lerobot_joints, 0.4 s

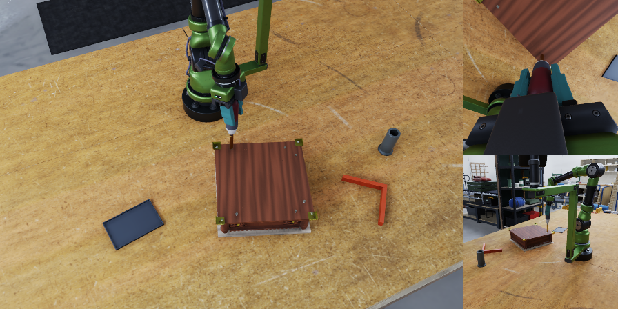R joints 12 -15 1 122 -15 79 -73, 275 -27 243, 13 9 -99, 60 -80 1, 34. Camera 943 -341 1097, -53 24 -81, 41 91 1
{"j1.pos": 11.5, "j2.pos": -15.1, "j3.pos": 0.6, "j4.pos": 122.1, "j5.pos": -15.0, "j6.pos": 78.9, "j7.pos": -72.7, "grip.pos": 36}

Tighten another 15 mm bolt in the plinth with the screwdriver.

{"j1.pos": 11.5, "j2.pos": -15.1, "j3.pos": 0.7, "j4.pos": 122.4, "j5.pos": -15.2, "j6.pos": 79.0, "j7.pos": -72.5, "grip.pos": 26}
